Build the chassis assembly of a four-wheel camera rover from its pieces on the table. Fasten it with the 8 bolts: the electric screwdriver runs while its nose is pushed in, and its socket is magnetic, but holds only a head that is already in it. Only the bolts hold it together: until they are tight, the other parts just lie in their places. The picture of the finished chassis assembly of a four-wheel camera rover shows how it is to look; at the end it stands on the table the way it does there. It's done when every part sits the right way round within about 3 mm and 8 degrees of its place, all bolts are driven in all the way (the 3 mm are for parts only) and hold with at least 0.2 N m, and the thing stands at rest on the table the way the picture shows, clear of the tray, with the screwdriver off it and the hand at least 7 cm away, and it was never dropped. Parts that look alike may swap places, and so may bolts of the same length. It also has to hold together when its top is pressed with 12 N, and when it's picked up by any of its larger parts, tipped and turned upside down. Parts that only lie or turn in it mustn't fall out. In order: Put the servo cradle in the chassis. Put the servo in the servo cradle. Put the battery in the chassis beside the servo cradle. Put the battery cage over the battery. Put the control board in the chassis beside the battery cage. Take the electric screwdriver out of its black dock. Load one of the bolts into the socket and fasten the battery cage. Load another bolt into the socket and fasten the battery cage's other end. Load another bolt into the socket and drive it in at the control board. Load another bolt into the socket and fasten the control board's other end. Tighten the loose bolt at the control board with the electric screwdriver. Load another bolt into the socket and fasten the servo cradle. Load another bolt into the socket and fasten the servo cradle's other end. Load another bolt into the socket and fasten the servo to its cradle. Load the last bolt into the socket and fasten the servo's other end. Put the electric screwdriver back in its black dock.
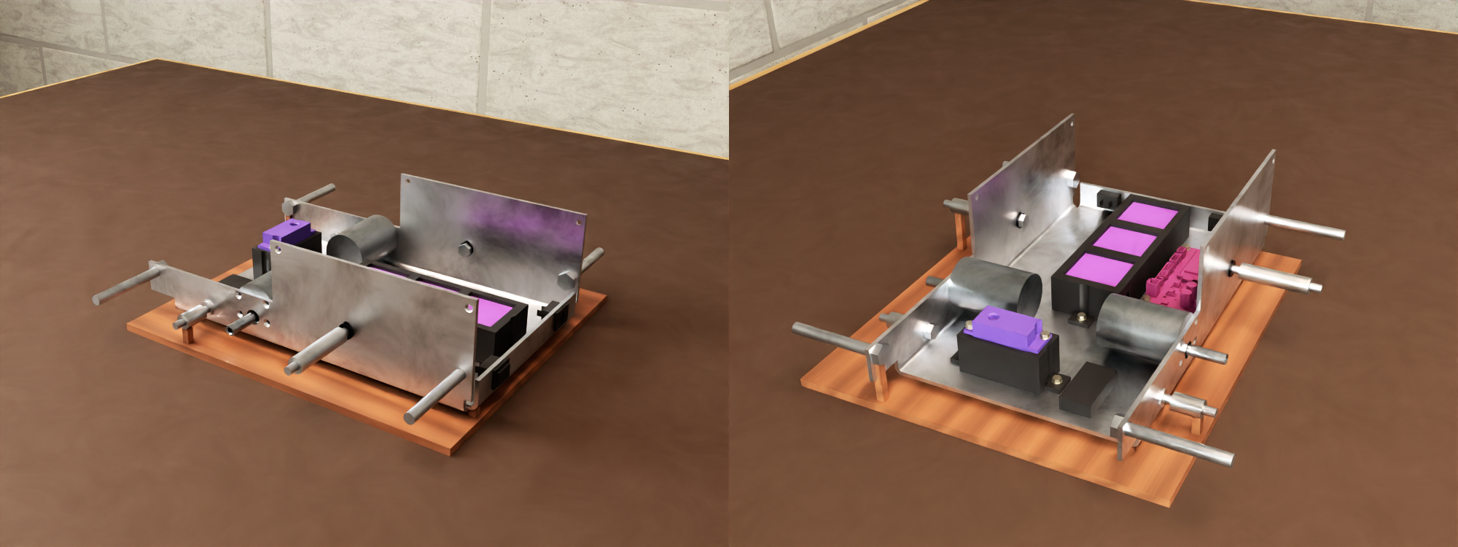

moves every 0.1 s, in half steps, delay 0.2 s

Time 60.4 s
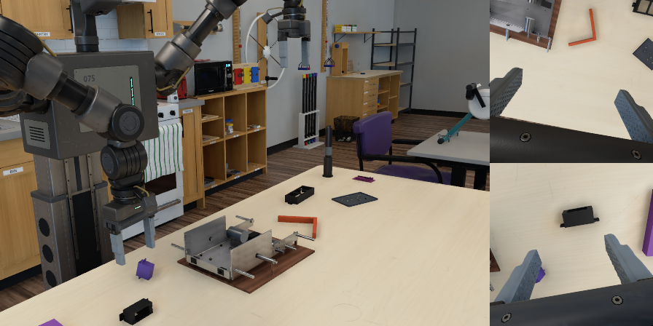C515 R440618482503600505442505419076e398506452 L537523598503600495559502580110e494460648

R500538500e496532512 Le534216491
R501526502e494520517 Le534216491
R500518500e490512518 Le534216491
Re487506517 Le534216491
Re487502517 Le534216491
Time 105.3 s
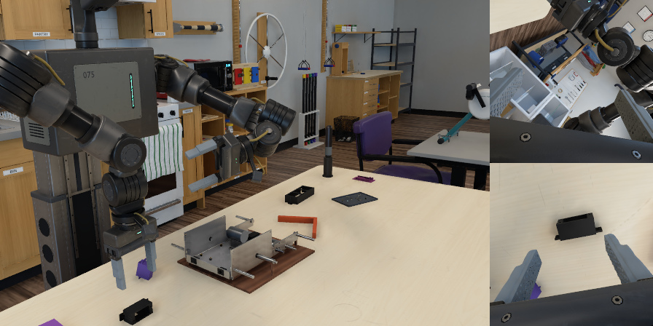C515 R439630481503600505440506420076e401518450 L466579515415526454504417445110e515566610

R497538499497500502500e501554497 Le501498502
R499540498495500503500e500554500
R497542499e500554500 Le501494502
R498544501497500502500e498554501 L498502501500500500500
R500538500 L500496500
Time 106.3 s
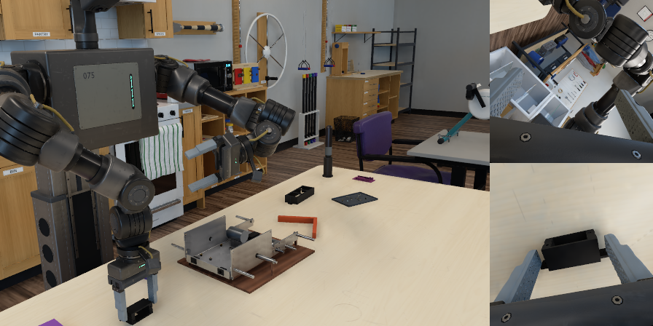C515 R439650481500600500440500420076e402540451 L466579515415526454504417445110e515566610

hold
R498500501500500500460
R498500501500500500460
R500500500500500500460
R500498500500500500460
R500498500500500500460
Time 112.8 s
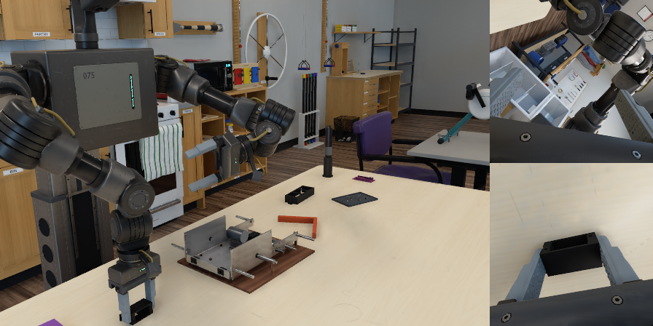C515 R439651480500600500440500420060e402541451 L466579515415526454504417445110e515566610

R500442500 L499500503500500500460
R501422502500498500500 L498498501500500500460
R500406504503494501500 L500500500500500500468
R502400511505488501500e487424494 L500500500
R507398519510482501500
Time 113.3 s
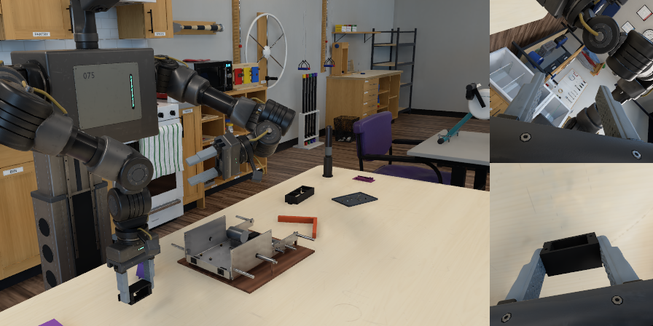C515 R439636481501600500441501419060e401533449 L466579515415526454504416446054e515566611

R513400525513474502500
R518404531516466500500
R522414536520460498500
R524428539523458496500e500456507
R526438543525454495500
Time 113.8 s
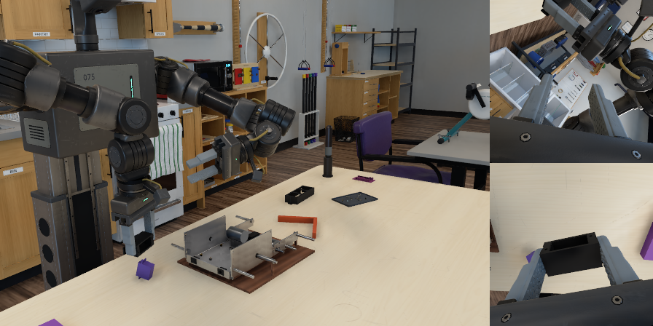C515 R442610487500599511461510408060e397514449 L466579515415526454504416446044e516566611

R528448546525454492500
R525456546524454490500
R524458544525454487500
R523460542526454485500
R524462539525456483500
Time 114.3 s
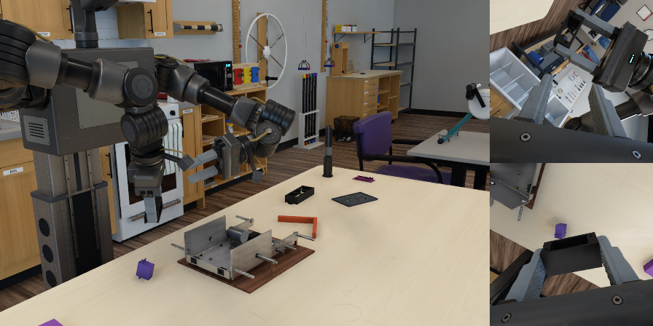C515 R449595499498595532504532405060e398506451 L466579515415526454504416446044e515565611

R523464538523462484500
R519468533520468486500
R515476528516474488500
R511480522513478487500
R508484516510484489500
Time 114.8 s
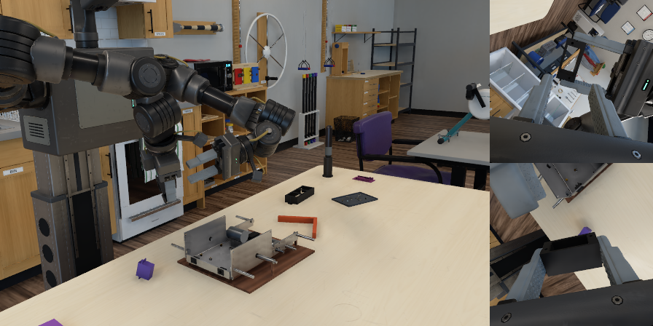C515 R455586508496587549541546421060e400505452 L466579515415526454504416446044e515565611

R506488510508490493500
R504494507505494497500
hold
hold
R500500500500500500500
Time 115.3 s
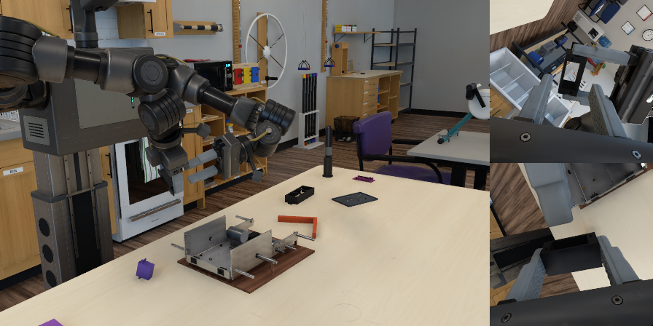C515 R456583512496584555553549430060e400506452 L466579515415526454504416446044e515565611

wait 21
L492500498
L480502491
L470506485
L466508483501500502500
L469510483
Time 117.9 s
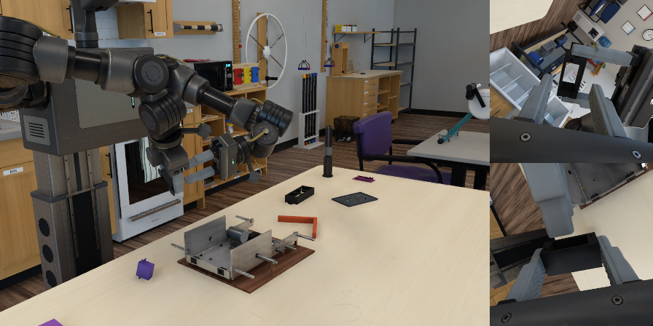C515 R457583512496584555553549430060e401506452 L464579514415526454504416446044e515566610

L474508488
L481506492
L487504494
L492502495
hold
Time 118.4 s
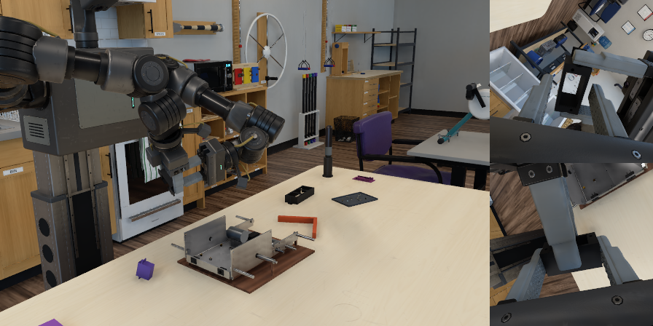C515 R457583512496583555553549430060e401506452 L456581510415525454505416445044e512569606

hold
L501500502500500500460
L501500502500500500460
L498500501500500500460
hold
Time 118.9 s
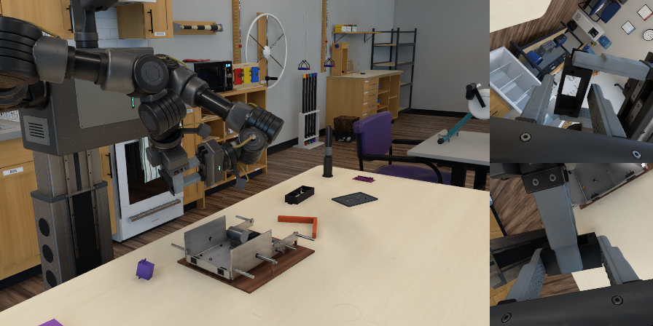C515 R457583512496583555553549430060e401506452 L456582510415525454505416445034e511570605

hold
L500500500
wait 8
R500498500500500500514
hold
hold
hold
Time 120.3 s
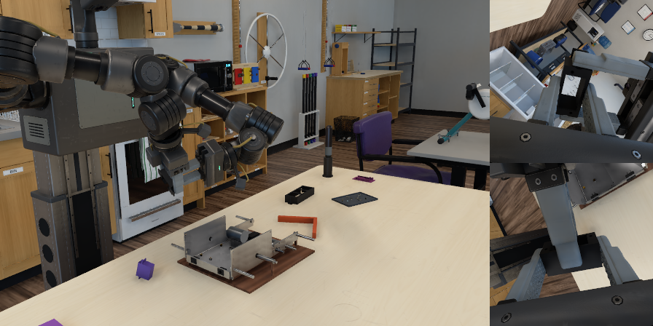C515 R457583512496583555553549430062e401506452 L456582510415525454505416446026e511570605

L498500501
R500490493 L498510508
R501478486 L499522517502500499500
R498466473499500498500 L506530526512498500500
R493464465495500499500 L514532531524494502500
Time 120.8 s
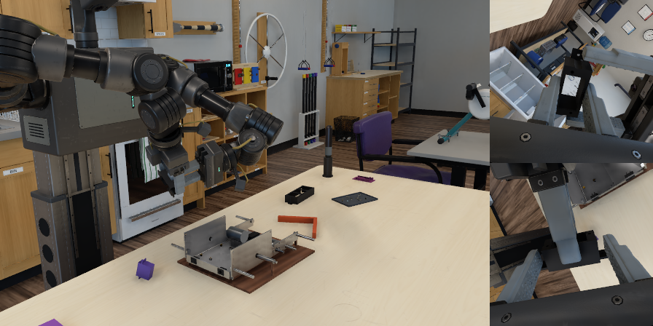C515 R457582511495583555553549430074e400505452 L456583511415525454505416445026e511570606

R477498453486500499500 L522530533537488503500
R459538450476498498500e475484494 L527524533546486503500
R448562447470498497500 L532520530550484502500
R446570448468500498500 L532518530550480502500
R444572449468500498500 L532518530548478502500
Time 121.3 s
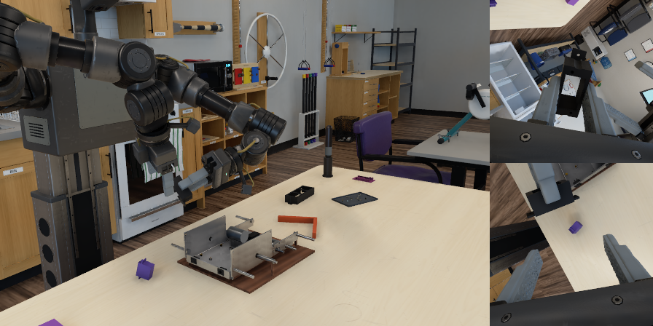C515 R451582499497590544554538425074e395500451 L461591519418537456512436424026e513571612

R444570449470500497500 L533518532548478502500e516472516
R449568454471500499500 L533520532548476502500e519464516
R454564458473500498500 L532522534549474501500e520460518
R460556464476500498500 L532522534547472500500e518460519
R464546470480500498500 L534520533544470499500e517460518
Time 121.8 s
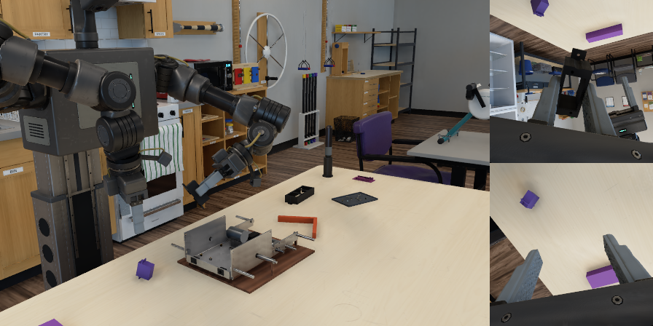C515 R436601486499598518554516417074e389503448 L470596528427555460532475408026e517564616

R471536478483500499500 L533518532544468499500e516460516
R475530482486500499500 L534516533544466499500e515458514
R483522487490500499500e496524493 L534516533543466498500e514460512
R489514490 L536516532540464497500e513458511
R494506494497500499500e495516496 L533516532539462495500e511462510
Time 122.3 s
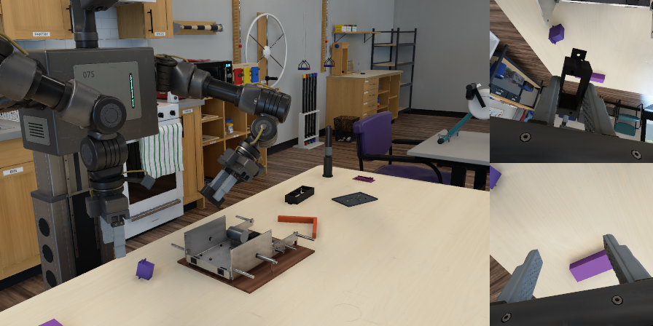C515 R428612480500600502554501416074e389508446 L479601536438571466558512419026e522554621

R499500498 L533514532537462496500
L534518533537460496500e507466508
L536518532536458495500
L536516532533458492500e506460506
L537518534533458492500e506462506
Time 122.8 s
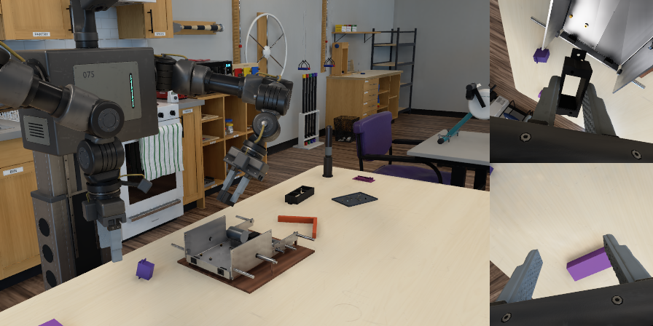C515 R427613479501600500554500416074e387511445 L488606545452584474582532453026e525545624

L537516534530456491500e506460506
L537516534529454490500e505468504
L536514532526454489500e503464501
L534518533526454489500
L534516533523452488500e502478499
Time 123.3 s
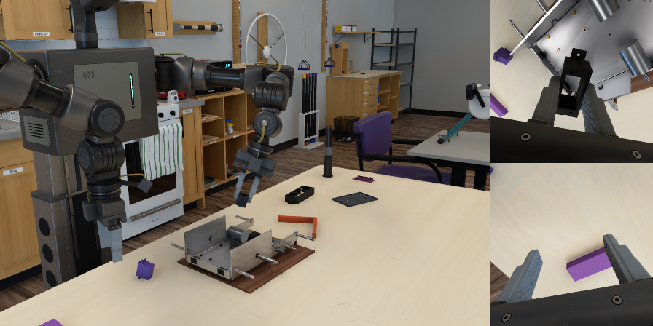C515 R427613479501600500554500416074e387511445 L498610554468593482595532500026e526535626

L533524536522452487500e502478499
L537522534520452486500
L536524532520452486500e501494497
L536530532517452485500e500488493
L534538533516452484500
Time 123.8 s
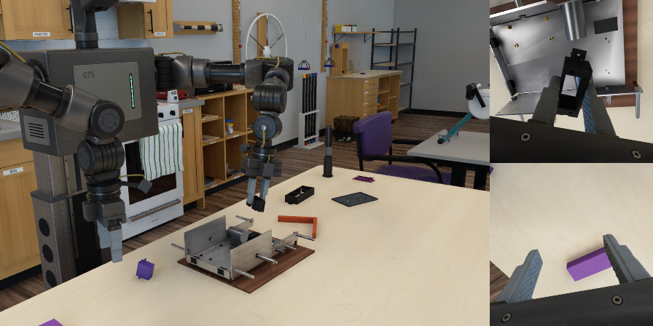C515 R427613479500600500554500416074e387512445 L507616563485599491587517546026e526530626

L531550528511458484500
L522570524509468488500e497536490
L512572512503482493500
L502568503
L497560502
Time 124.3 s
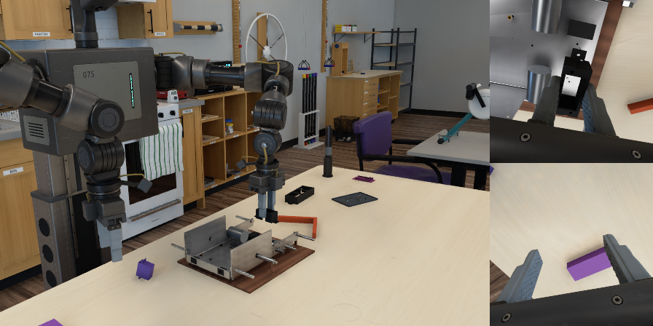C515 R427613479501600500554500416074e387511445 L515629570499600500566501576026e526533624

L499542498
L500530500
L500520500
L500510500
hold
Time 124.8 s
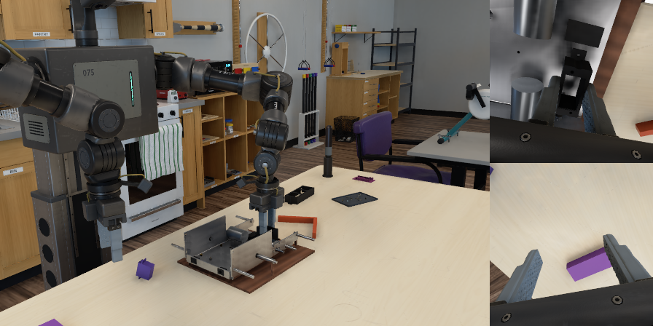C515 R427613479501600500554500416074e388511445 L515642570500600500565500576026e524542622

hold
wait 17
L500504500502500499500
L500508500
L500510500
L503508501
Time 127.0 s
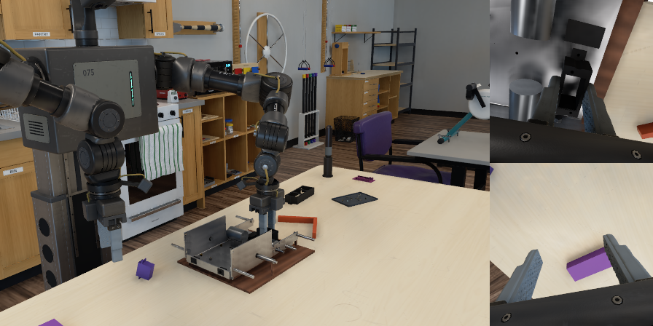C515 R427613479501600500554500416074e388511445 L515643570500600500565500576026e524543622

L503506501
L500506500
L498506501
L498504501
hold
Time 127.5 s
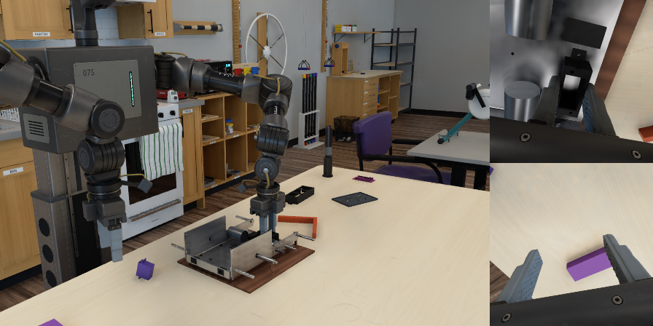C515 R427613479501600500554500416074e388511445 L515645570500600500565500576026e524545621

hold
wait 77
L500502500500500500514
L500502500500500500509
hold
hold
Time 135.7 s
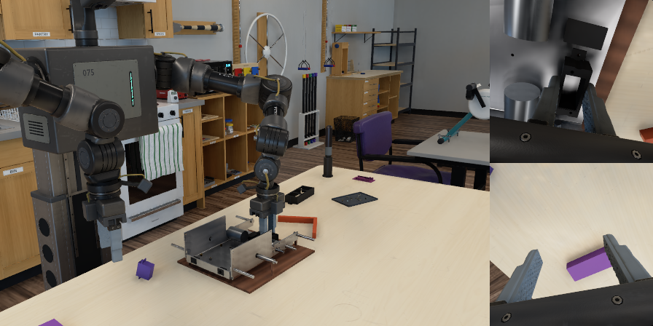C515 R427613479501600500554500416074e388511445 L515646570500600500565500576026e524545621

hold
hold
L500498500500500500505
hold
R500500500500500500463
R500500507500504500500 L500492500
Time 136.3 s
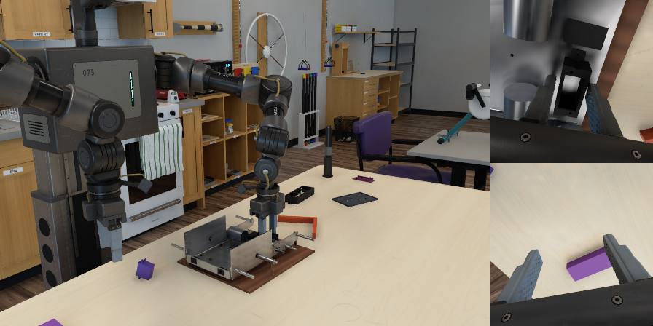C515 R427613479501600500554500416074e388511445 L515646570500600500565500576035e524545621

R501502518500510500500 L500476500
R504504535500518500500 L500456500
R507504551500528500500 L500440500
R509504567500536500500 L500424496499502498500
R511506577500542500500 L497408490497504499500e506438506
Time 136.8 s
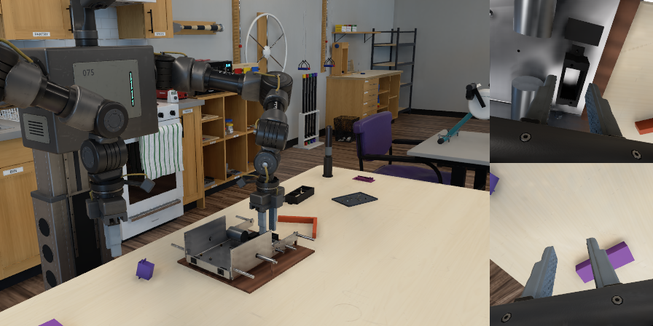C515 R428614484500600500546500411037e391512446 L515639570500600500565500576035e524542622

R512508582500546500500 L489402481494512501500
R514508582500550500500 L478406471489520502500
R514514585500550500500 L470414462485528502500
R513518588500550500500e577518563 L466416451482534501500
R512528582500546500500 L463424445479538501500e498456497
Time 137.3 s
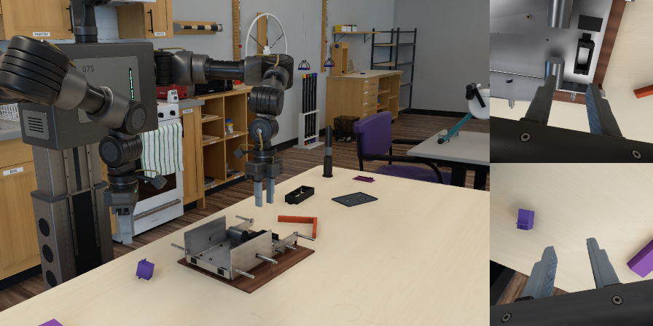C515 R431616505500600500506500400037e409514455 L512615565500600493573505568035e526528624

R510540571500542500500 L461430442477540500500
R508550553500532500500 L461430435475542497500
R503560536500522500500 L460440438474540495500
R501554518502512499500 L462438436473540493500
R500546504 L460438438473540490500
